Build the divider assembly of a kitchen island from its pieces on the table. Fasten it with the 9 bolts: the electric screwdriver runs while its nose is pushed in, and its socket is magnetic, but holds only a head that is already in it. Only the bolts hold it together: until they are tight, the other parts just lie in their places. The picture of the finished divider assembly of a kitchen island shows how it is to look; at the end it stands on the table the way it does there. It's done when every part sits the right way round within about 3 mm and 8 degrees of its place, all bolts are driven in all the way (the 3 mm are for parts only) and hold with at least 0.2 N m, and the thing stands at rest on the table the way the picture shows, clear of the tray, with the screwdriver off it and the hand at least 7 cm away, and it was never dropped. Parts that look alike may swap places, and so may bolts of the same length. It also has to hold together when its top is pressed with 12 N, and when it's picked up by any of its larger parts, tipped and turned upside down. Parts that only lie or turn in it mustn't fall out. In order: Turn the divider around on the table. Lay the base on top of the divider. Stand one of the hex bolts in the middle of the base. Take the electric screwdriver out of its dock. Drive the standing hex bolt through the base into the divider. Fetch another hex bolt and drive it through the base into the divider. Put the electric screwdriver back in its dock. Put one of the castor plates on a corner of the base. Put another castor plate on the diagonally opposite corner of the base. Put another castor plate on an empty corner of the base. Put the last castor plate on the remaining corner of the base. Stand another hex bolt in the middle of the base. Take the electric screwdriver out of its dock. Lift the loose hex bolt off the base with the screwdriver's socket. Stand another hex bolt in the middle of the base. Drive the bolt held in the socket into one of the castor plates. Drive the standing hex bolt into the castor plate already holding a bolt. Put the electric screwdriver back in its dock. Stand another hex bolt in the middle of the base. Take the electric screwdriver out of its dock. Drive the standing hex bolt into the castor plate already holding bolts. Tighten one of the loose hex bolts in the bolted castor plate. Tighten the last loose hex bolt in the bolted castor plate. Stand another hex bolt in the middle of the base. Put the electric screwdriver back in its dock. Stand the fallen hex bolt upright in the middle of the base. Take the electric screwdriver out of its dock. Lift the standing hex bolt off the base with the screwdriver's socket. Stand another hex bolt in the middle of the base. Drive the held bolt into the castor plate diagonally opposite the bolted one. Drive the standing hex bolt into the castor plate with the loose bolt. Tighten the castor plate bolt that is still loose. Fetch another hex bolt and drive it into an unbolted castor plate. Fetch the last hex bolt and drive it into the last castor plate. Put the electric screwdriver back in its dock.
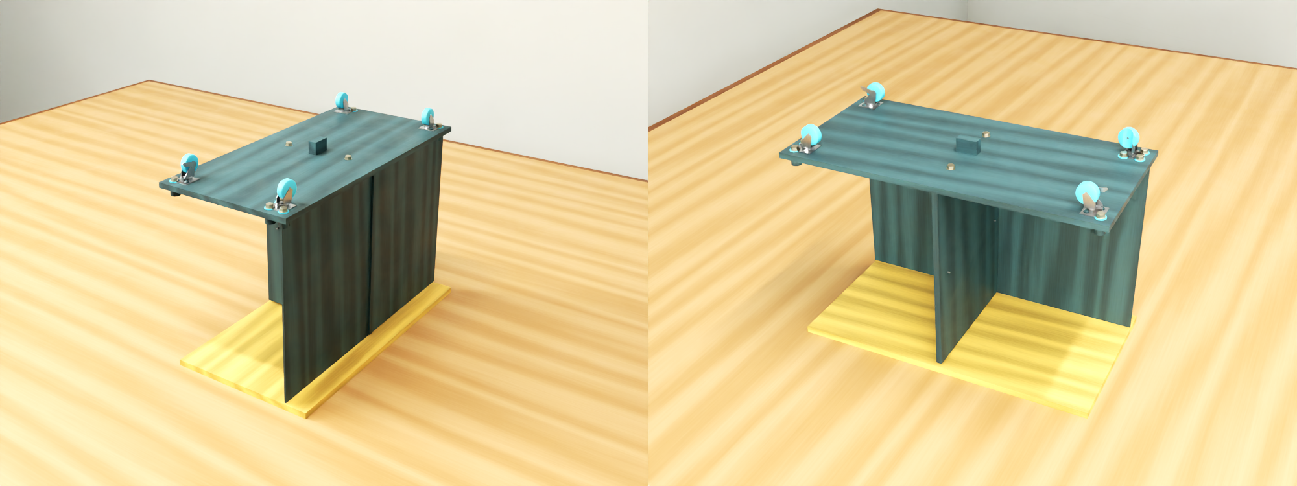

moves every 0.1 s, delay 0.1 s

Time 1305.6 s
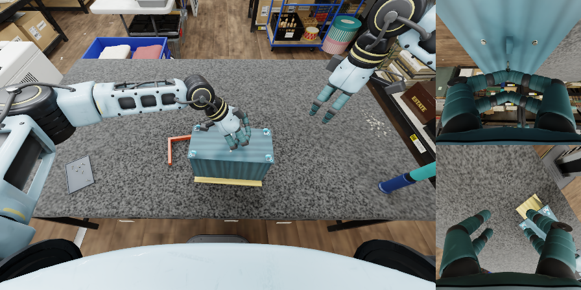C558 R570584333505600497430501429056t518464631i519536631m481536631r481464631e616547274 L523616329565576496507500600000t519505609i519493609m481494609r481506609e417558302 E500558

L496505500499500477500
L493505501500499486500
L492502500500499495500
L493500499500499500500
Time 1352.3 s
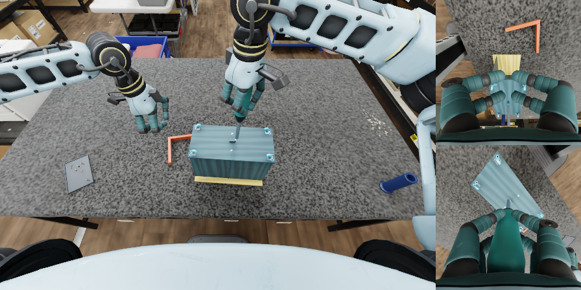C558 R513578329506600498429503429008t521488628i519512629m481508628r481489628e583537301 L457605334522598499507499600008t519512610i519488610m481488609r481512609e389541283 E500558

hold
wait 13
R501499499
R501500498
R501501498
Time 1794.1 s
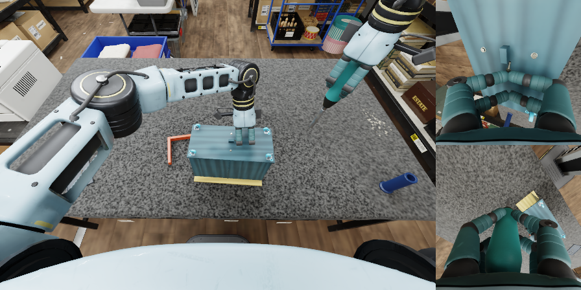C558 R569568334505600499430503428006t522489628i519512629m481504626r481492627e614538276 L522624329515593468509531595000t519506609i519493609m481495610r481507609e452554305 E500558

hold
hold
hold
hold
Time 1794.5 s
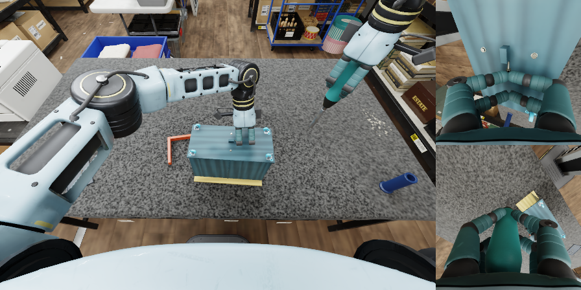C558 R569568334505600499430503428006t522489628i519512629m481504626r481492627e614538276 L522624329515593468509531595000t519506609i519493609m481495610r481507609e452554305 E500558

hold
hold
hold
hold
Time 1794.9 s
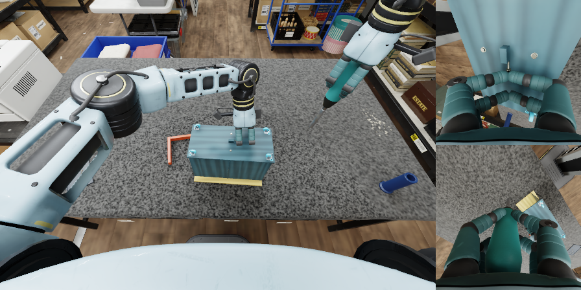C558 R569568334505600499430503428006t522489628i519512629m481504626r481492627e614538276 L522624329515593468509531595000t519506609i519493609m481495610r481507609e452554305 E500558

hold
hold
hold
hold
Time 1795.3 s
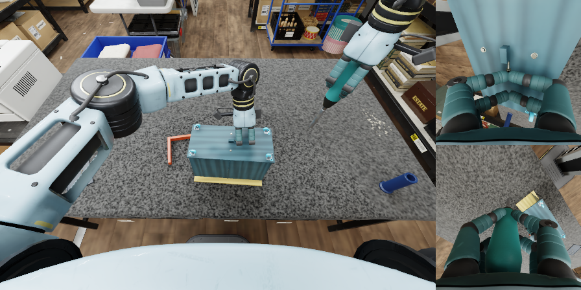C558 R569568334505600499430503428006t522489628i519512629m481504626r481492627e614538276 L522624329515593468509531595000t519506609i519493609m481495610r481507609e452554305 E500558

hold
hold
hold
hold
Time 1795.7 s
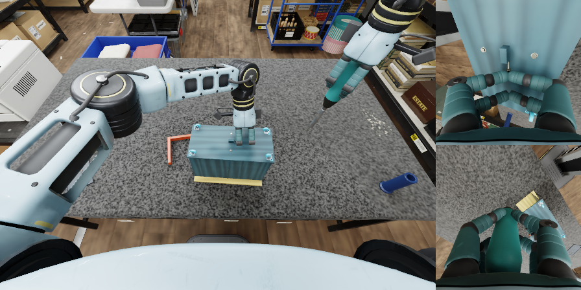C558 R569568334505600499430503428006t522489628i519512629m481504626r481492627e614538276 L522624329515593468509531595000t519506609i519493609m481495610r481507609e452554305 E500558

hold
hold
hold
hold
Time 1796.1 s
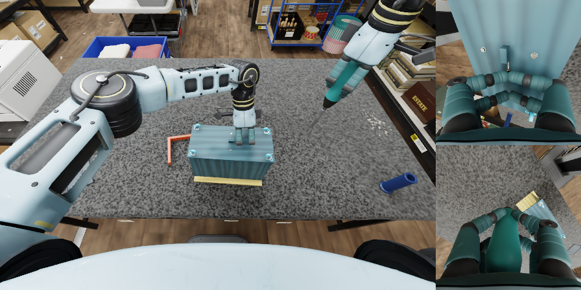C558 R569568334505600499430503428006t522489628i519512629m481504626r481492627e614538276 L522624329515593468509531595000t519506609i519493609m481495610r481507609e452554305 E500558

hold
hold
hold
hold
Lt500497498i500505497m500505496r500495496
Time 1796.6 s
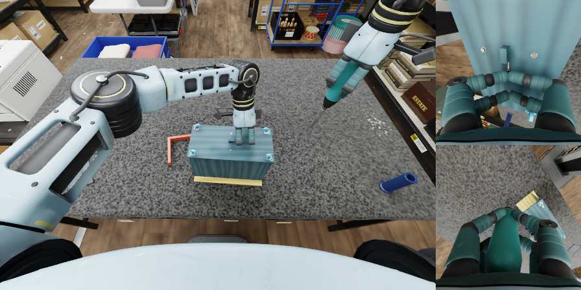C558 R569568334505600499430503428006t522489628i519512629m481504626r481492627e614538276 L522624329515593468509531595000t519506609i519493609m481495610r481507609e452554305 E500558

Li500506496m500506495r500493495
hold
L499498498i500504498m500504497r500496497
L499496498
